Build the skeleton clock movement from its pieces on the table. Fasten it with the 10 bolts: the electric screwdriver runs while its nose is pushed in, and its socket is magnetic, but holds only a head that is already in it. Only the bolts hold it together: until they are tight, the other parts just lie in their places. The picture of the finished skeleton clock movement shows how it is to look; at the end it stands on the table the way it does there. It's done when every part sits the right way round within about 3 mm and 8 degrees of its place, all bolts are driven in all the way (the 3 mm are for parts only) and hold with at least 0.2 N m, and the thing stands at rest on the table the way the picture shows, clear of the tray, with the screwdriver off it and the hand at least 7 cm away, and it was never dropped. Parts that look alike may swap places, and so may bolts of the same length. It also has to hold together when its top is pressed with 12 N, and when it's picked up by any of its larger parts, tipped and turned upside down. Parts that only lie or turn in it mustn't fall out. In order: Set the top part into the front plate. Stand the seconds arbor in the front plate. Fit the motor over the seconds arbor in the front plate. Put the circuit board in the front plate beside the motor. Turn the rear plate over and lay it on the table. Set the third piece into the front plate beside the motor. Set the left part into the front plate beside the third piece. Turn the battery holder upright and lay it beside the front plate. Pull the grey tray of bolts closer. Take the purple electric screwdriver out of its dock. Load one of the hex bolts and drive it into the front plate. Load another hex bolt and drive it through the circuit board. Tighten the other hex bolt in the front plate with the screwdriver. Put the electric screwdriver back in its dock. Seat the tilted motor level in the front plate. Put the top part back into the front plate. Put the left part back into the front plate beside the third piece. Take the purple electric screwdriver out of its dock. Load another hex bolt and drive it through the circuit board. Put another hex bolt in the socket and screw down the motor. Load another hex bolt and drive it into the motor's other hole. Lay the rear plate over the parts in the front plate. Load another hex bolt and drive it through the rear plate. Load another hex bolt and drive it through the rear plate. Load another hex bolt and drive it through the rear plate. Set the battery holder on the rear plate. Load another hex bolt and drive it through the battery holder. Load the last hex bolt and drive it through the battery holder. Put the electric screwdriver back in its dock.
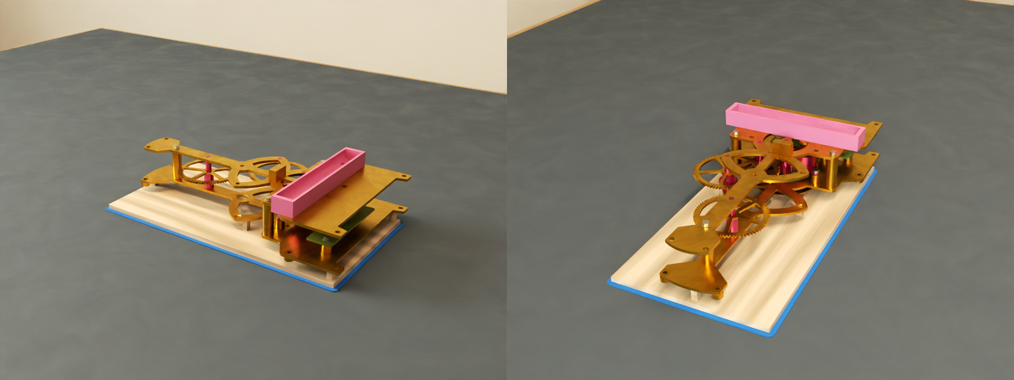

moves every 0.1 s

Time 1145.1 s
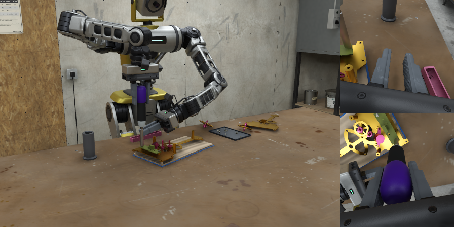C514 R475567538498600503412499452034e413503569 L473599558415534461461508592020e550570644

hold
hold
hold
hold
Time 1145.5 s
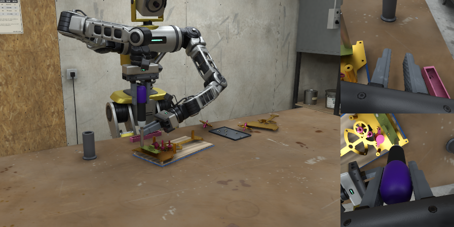C514 R475567538498600502412499452034e413503569 L473599558415534461461508592020e550570644

hold
R499504500
hold
hold
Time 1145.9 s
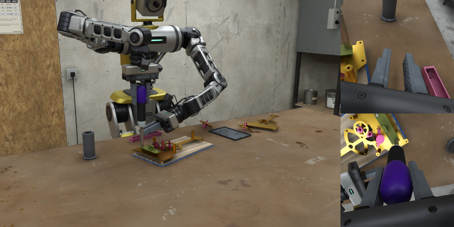C514 R475567537498600503412500452034e413503569 L473599558415534461461508592020e550570644

hold
hold
hold
hold
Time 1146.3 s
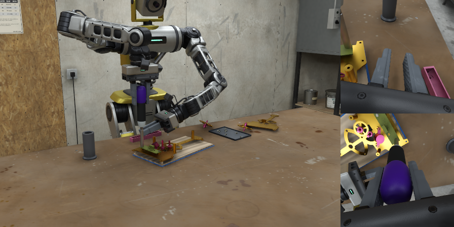C514 R475568537498600503412500452034e413503569 L473600558415534461461508592020e550570644

hold
hold
hold
hold
R499504500
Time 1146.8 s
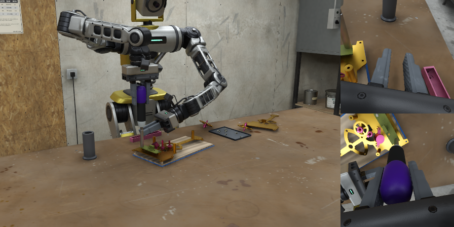C514 R475568537498600503412500452034e413503569 L473599558415534461461508592020e550570644

hold
hold
R500504500
R500505500
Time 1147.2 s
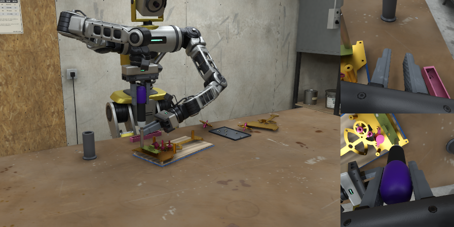C514 R475568537498600503413500451034e413503569 L473599558415534461461508592020e550570644

hold
hold
hold
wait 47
R500502500
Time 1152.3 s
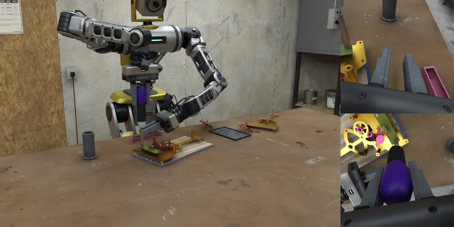C514 R475568537498600503412500452034e413503569 L473599558415534461461508592020e550570644

R500499501
R499498501
R499497501
R500495500
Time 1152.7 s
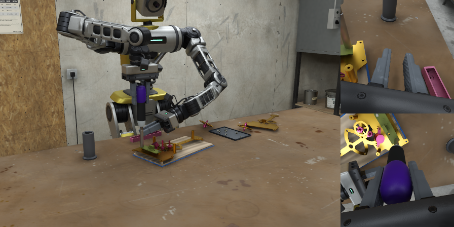C514 R475567538498600502412500452034e412503569 L473600558415534461461508592020e550570644

R500493500
R500492500
R500495500
R500497500
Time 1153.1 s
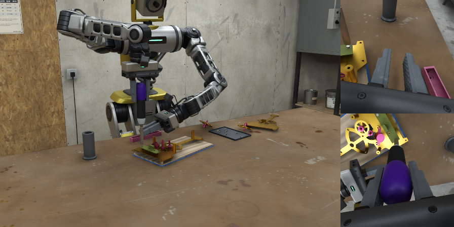C514 R475565538498600503412500452034e412502569 L473600558415534461461508592020e550570644

hold
hold
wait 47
R502495499
R507485495
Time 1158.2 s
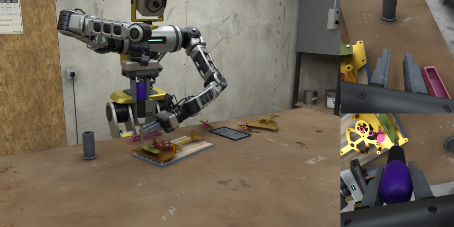C514 R475564537498600503412500452034e413502569 L473600558415534461461508592020e550570644

R515479490
R524483482
R529492478
R527499479
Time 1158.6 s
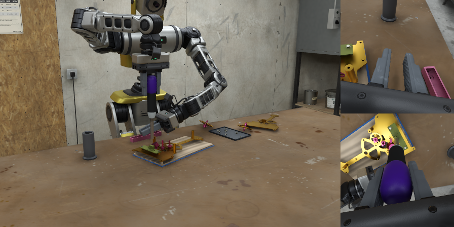C514 R486558529498600504412500452034e425501568 L473600558415534461461508592020e550570644

R520505484
R510509492
R503510497
hold
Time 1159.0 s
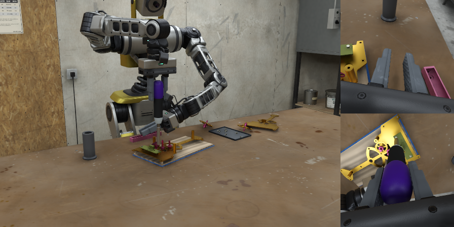C514 R490562526498600503412500452034e433504568 L473600558415534461461508592020e550570644

R500501500
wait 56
R500500500
R501503500
R501505500
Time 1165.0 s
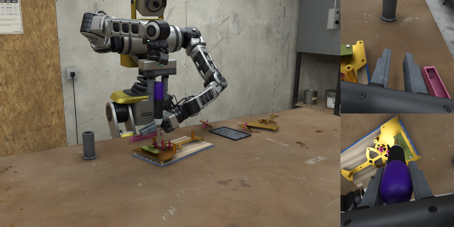C514 R490562526498600503412500452034e433505568 L473600558415534461461508592020e550570644

R500505501
R499504501
R499504500
R500503500
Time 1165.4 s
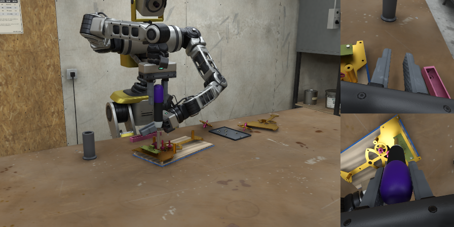C514 R490565526498600503412500452034e433506568 L473600558415534461461508592020e550570644

hold
R500500500
hold
hold
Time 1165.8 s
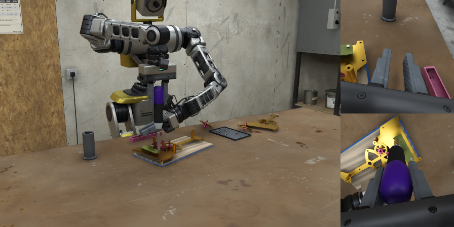C514 R490566526498600503412500452034e433506568 L473600558415534461461508592020e550570644

hold
hold
hold
hold
hold
hold
R501499501
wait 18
R499499500
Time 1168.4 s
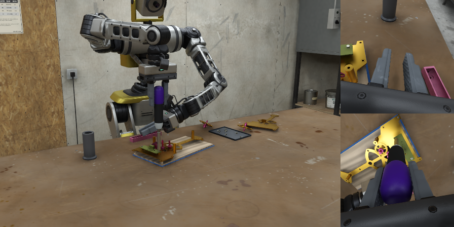C514 R490566526498600503412500452034e433506568 L473600558415534461461508592020e550570644

R499499499
hold
hold
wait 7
R500500500
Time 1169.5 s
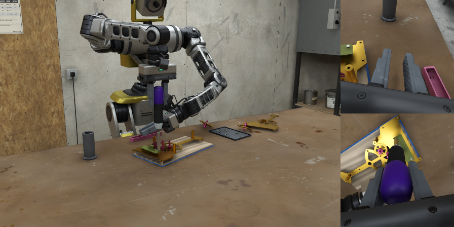C514 R490566526498600503412500452034e433506568 L473600558415534461461508592020e550570644

R500501500
R500501501
R500501501
R500501500
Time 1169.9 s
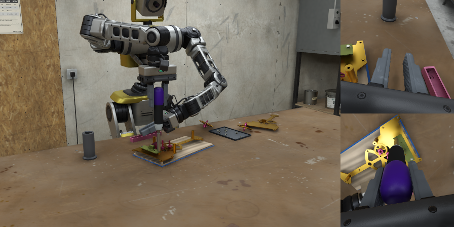C514 R490567526498600503412500452034e433506568 L473600558415534461461508592020e550570644

R500502500
R500503500
R500504500
R500504500
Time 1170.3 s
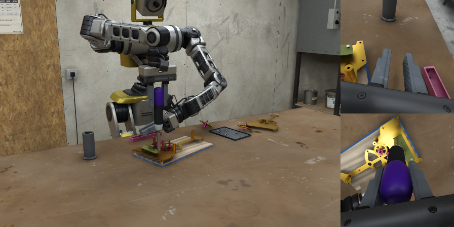C514 R490567526498600503412500452034e433507567 L473600558415534461461508592020e550570644

R500504500
R500504500
R500505500
hold
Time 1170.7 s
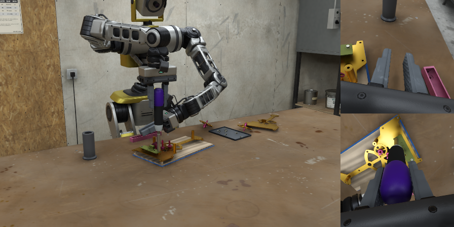C514 R490568526498600503412500452034e433507567 L473600558415534461461508592020e550570644

hold
R500504499
hold
hold
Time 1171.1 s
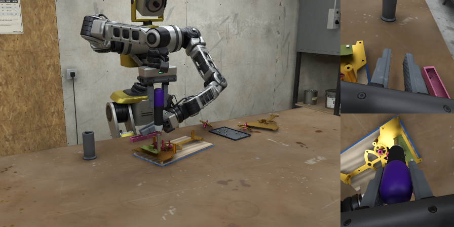C514 R490568526498600503412500452034e433507567 L473600558415534461461508592020e550570644

hold
hold
hold
hold
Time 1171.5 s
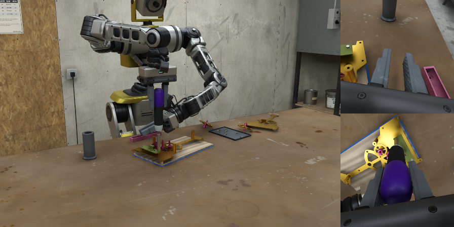C514 R490568526498600503412500452034e433507567 L473600558415534461461508592020e550570644

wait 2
R500502500
R500500500
R499498499
R499497500
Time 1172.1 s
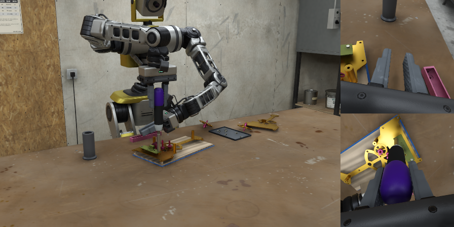C514 R490567526498600503412500452034e433507567 L473600558415534461461508592020e550570644

R500495500
R500493500
R500492500
R500493500
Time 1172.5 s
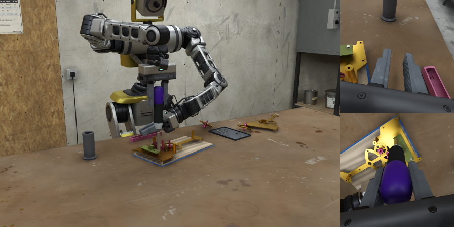C514 R490565526498600503412500452034e433506568 L473599558415534461461508592020e550570644

Re501495501
hold
hold
hold
hold
